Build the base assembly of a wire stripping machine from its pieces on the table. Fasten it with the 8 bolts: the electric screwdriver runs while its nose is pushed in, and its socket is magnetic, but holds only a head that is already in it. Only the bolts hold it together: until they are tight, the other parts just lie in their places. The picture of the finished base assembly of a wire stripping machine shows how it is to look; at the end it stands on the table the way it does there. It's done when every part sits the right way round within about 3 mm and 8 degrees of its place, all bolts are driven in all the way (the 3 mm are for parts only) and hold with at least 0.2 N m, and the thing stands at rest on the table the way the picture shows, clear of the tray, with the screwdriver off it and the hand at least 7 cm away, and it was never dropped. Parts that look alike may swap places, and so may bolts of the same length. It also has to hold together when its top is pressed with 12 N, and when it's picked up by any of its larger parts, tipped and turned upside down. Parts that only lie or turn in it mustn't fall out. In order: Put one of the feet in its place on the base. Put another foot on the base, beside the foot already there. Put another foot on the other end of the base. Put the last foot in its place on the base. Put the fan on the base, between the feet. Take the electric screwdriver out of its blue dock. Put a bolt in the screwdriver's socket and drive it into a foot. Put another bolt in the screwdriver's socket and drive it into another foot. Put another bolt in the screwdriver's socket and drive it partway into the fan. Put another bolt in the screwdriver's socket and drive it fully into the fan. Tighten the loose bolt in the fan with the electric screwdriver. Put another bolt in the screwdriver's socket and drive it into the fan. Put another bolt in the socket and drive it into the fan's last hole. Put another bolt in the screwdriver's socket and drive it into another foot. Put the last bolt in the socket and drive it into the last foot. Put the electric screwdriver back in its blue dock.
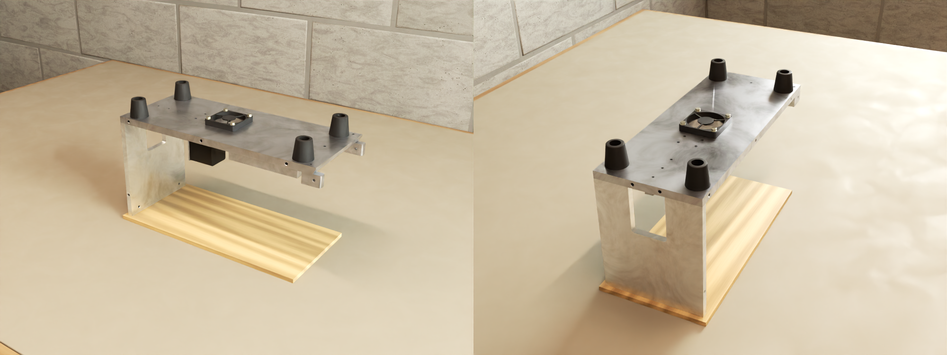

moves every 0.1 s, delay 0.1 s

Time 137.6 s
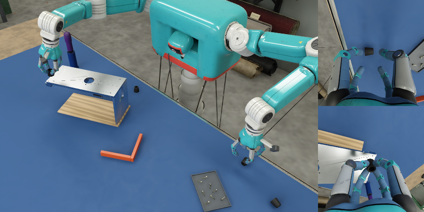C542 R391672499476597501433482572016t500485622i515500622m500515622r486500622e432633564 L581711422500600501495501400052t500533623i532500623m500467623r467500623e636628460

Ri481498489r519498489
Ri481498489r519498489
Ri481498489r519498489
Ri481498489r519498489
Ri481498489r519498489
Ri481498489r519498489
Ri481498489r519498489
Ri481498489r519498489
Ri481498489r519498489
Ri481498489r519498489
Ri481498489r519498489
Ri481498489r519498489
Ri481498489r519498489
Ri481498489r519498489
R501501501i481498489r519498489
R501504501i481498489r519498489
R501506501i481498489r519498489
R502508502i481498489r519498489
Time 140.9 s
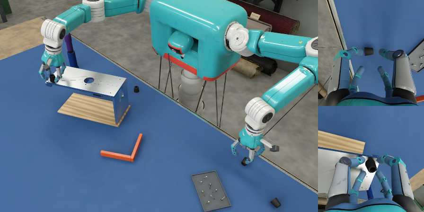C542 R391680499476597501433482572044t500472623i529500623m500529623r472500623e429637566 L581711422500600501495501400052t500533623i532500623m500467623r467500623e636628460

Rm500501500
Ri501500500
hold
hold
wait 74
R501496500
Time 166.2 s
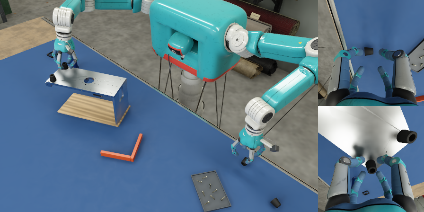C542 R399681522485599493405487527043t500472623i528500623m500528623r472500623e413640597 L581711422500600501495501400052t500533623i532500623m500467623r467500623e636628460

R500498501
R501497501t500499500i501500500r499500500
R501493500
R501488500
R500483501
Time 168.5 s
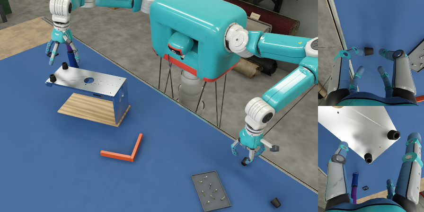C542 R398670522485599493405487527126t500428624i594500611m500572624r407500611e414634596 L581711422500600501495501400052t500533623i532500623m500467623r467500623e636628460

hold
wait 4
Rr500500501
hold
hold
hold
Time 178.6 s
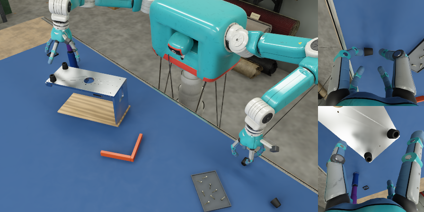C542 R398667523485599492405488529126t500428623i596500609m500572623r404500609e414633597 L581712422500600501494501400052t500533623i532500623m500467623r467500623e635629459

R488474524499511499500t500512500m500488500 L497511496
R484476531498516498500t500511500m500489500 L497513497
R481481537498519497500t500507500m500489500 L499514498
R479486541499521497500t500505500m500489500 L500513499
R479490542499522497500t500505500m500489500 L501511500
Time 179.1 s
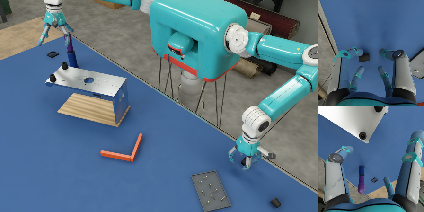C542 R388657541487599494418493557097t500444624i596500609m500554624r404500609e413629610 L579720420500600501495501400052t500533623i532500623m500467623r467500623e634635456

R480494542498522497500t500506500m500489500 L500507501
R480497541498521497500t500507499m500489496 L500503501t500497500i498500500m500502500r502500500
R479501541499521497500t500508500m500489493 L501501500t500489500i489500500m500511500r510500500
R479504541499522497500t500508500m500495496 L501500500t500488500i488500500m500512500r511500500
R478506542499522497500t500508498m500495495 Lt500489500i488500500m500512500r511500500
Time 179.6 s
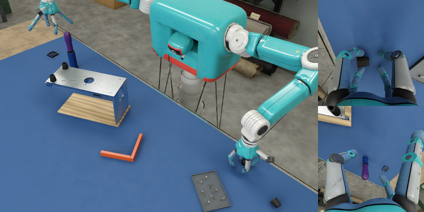C542 R377657563491599495448499585070t500454623i596500609m500537618r404500609e413629626 L580723420500600501495501400036t500524623i525500623m500474623r474500623e633636456

R478508542499521498500t500508495 Li494500500m500506500r505500500
R479511541500521498500t500506495 Li501500499m500499499r505500500
R479514540500522497500t500505495 Lt500498499i494500498m500506498r502500499
R479517539499522497500t500503498m500498499 Lt500495497i488500495m500512495r508500497
R479519537499521498500t500504500i499500501m500492498r501500501 Lt500490495i481500492m500519492r513500493
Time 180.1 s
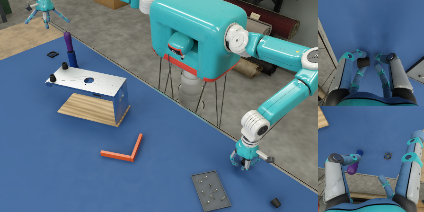C542 R365665586495600497487502599056t500464617i596500609m500534615r404500609e416632639 L580723420500600501495501400026t500516622i522500623m500477623r482500622e633636456

R480523535500521498500t500508499i497500503m500487495r504500503 Lt500488493i476500488m500524488r517500490
R481527532501521498500t500498501i500500499m500503501r500500499 Lt500491495r513500493
R483530531501522499500t500498498i502500498m500507502 Lt500496498i478500489m500522489r506500497
R486532529500522499500e502506509 Lt500499500i479500490m500521490r502500500
R488536526500521498500r499500499 Li481500491m500520491r501500500
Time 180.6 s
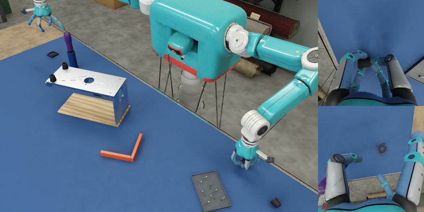C542 R355681604497600499529502596054t500466616i596500609m500533615r405500609e417636644 L580723420500600501495501400016t500507618i521500623m500479623r494500616e633636456

R488539523500521498500r500500501 Lt500510505i497500500m500504500r489500507
R490541518501519499500 Lt500510505i496500500
R493542514501515499500r499500500 Lm500506499
R495541510500510500500 Li493500499m500508499
R496540508500505500500 Li492500498m500509498
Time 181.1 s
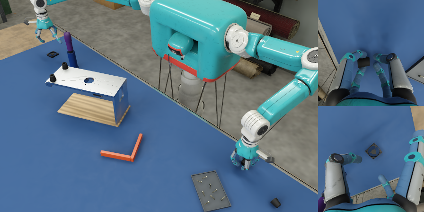C542 R350705613500600500557500582055t500466615i596500608m500534615r404500609e416644644 L580723420500600501495501400027t500517623i523500625m500477625r483500623e633636456

R498532506 Li491500497m500510497
R500521504 Li490500497m500510496
R501509501 Li490500496m500511496
Li489500496m500512496
R500498500 Li488500495m500512495
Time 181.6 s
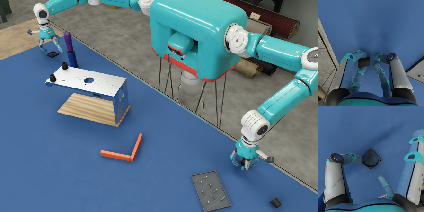C542 R350716615500600500558500581055t500466615i596500608m500534615r404500609e415649643 L580723420500600500495500400026t500518623i522500625m500478625r483500623e633636456

R500498501 Li488500495m500513495
Li487500495m500514494
Li486500494
Lm500515493
Li485500493m500516493
Li484500493
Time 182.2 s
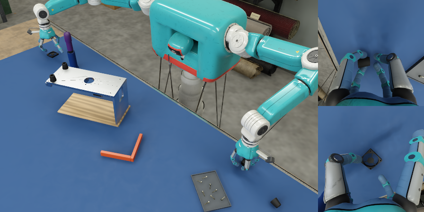C542 R350716615500600500558500581055t500466615i596500608m500534615r404500609e415649643 L580723420500600500495500400026t500518623i522500625m500479624r483500623e633636456

Lm500516493
Li483500492m500517492
Lm500518492
Li482500492m500518491
Li482500491m500519491
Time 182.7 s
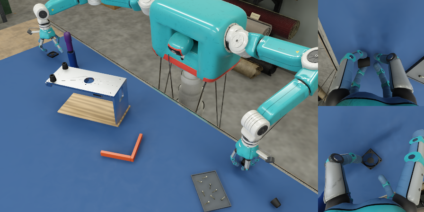C542 R350716615500600500558500581055t500466615i596500608m500534615r404500609e415649643 L580723420500600500495501400025t500518623i521500624m500479624r483500623e633636456

Li481500491
Li480500491m500520490
hold
Li479500490
Lm500521490
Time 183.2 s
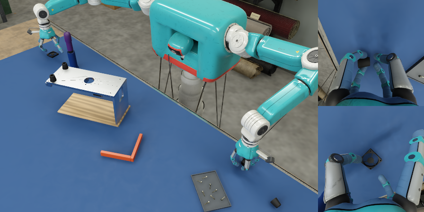C542 R350716615500600500558500581055t500466615i596500608m500534615r404500609e415649644 L580723420500600500495500400025t500518623i521500624m500479624r483500623e633636456

Li478500489m500521489
Lm500522489
Li477500489
Li476500488m500523488
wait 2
Li475500487m500524487
hold
Li474500486m500525487
hold
Li473500486m500525486
Li473500485m500526486
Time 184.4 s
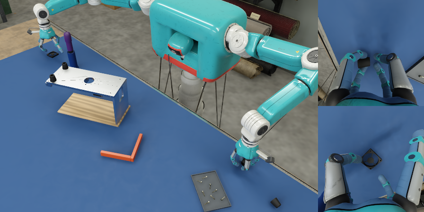C542 R350716615500600500558500581055t500466615i596500608m500534615r404500609e415649643 L580723420500600500495500400025t500518623i521500624m500480624r483500623e633636456

Li472500485
Lm500527485
Li471500484
hold
Li471500483m500528484
hold
Li470500483m500529484
Li470500482
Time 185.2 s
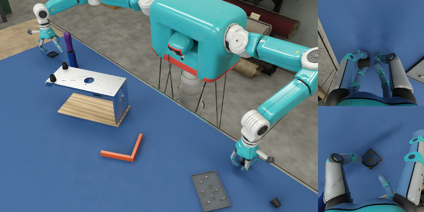C542 R350716615500600500558500581055t500466615i596500608m500534615r404500609e415649643 L580723420500600500495501400025t500518623i520500624m500480624r483500623e633636456

Lm500529483
Li469500482m500530483
Li469500481
Lm500531482
Li468500481
Li468500480
Lm500532481
hold
Li467500479
Lm500533480
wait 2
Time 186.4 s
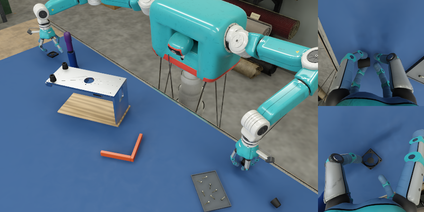C542 R350716615500600500558500581055t500466615i596500608m500534615r404500609e415649643 L580723420500600500495501400025t500518623i520500624m500480624r483500623e633636456

Li466500478m500533479
Lm500534479
hold
hold
hold
hold
Li466500477
Lm500534478
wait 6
Li466500476m500534477
hold
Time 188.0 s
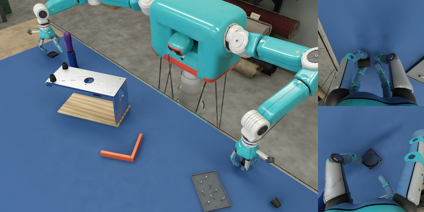C542 R350716615500600500558500581055t500466615i596500608m500534615r404500609e415649643 L580723420500600500495500400025t500518623i520500624m500480624r483500623e633636456

hold
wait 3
Li466500477
Lt500505500i471500479m500530479r494500500
Lt500514500i480500483m500521483r486500500
Lt500514500i483500486m500517485r485500500
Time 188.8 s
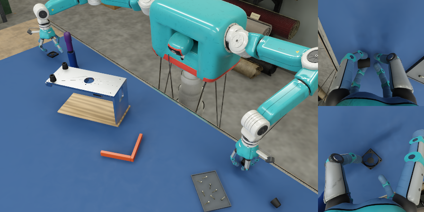C542 R350716615500600500558500581055t500466615i596500608m500534615r404500609e415649644 L580723420500600500495500400028t500520623i520500623m500480623r480500623e633636456

Li486500488m500515487
Li488500491m500513490r495500500
Li490500493m500512493
Li491500496m500510496
Li493500497m500508497
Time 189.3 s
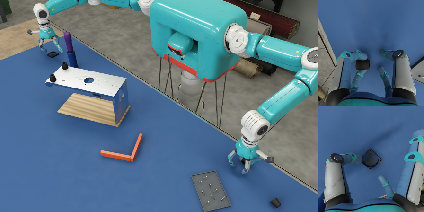C542 R350716615500600500558500581055t500466615i596500608m500534615r404500609e415649644 L580723420500600500495500400040t500533623i521500618m500479618r468500623e633636456

L500496501i495500499m500506499
L500492501i497500500m500504500
L500488501i498500501m500502501
L501481500i500500501m500500501
L502477500i501500502m500499501
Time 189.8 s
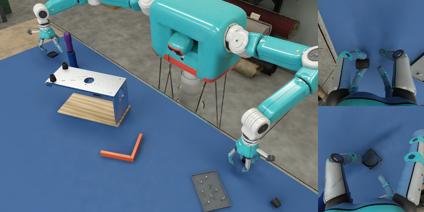C542 R350716615500600500558500581055t500466615i596500608m500534615r404500609e415649643 L579719420500600500494500400042t500533623i523500620m500477620r468500623e634634457

L501479500i503500502m500497501
L500484500i504500502m500496502
L500491500i504500501m500495502
Li506500501m500494502
Lm500494501
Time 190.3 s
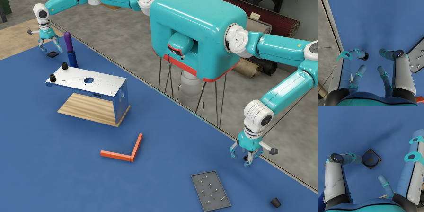C542 R350716615500600500558500581055t500466615i596500608m500534615r404500609e415649643 L580712420500600500495500400047t500533623i528500623m500472623r468500623e635631458

hold
Li502500500
hold
Li501500500
hold
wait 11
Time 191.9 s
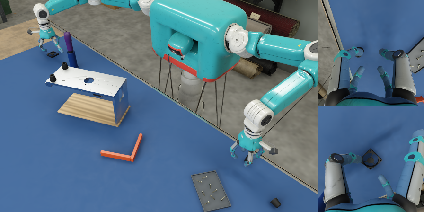C542 R350716615500600500558500581055t500466615i596500608m500534615r404500609e415649644 L580712420500600500495500400052t500533623i532500623m500467623r468500623e635631458

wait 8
L501497501
L501497502
L502497503
L502498504
L503499504
L503499504
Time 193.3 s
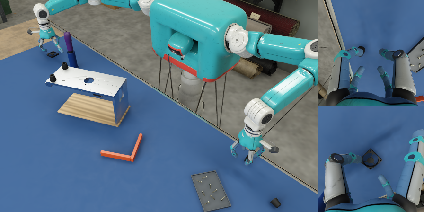C542 R350716615500600500558500581055t500466615i596500608m500534615r404500609e415649644 L580711422500600500494500400052t500533623i532500623m500467623r468500623e635629459

L503499503
L502499502
hold
hold
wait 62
L501498501499501501500
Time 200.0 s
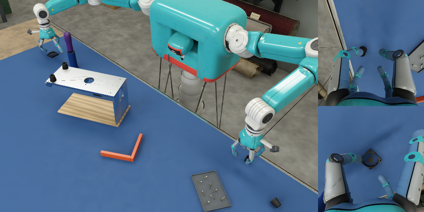C542 R350716615500600500558500581055t500466615i596500608m500534615r404500609e415649644 L581712422500600500495501400052t500533623i532500623m500467623r468500623e636629460

L503496502498503502500
L506495504497505503500t500498499i498500499m500503499r503500499
L508495505496507505500t500493498i490500497m500510497r510500497
L509496507496508506500t500488496i483500494m500518494r517500494
L509497507495508506500t500486495i480500492m500520492r520500492
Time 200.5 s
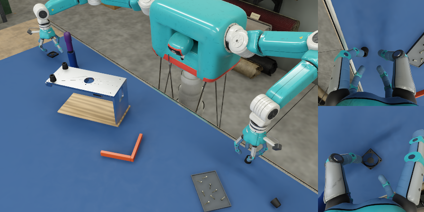C542 R350716615500600500558500581055t500466615i596500608m500534615r404500609e415649643 L584710424493600495484494401037t500526621i524500620m500476621r476500620e638621466

L508498506495508506500t500504502i506500503m500494503r494500503
L506499504497506505500
L504499502499503503500
L502499501m500494501
hold
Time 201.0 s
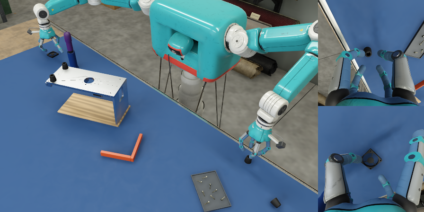C542 R350716615500600500558500581055t500466615i596500608m500534615r404500609e415649643 L587710426485598491476488404045t500529623i529500623m500471623r471500623e639616470

Lm500499500
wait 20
L500500501
L500502501
L500506501
L501510501
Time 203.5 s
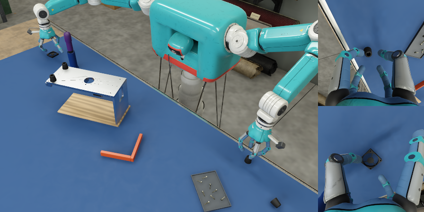C542 R350716615500600500558500581055t500466615i596500608m500534615r404500609e415649644 L586712426485598491476488404046t500530623i530500623m500470623r471500623e639617469

L501513501
L501514500
L501513500
L501510501
L501507500
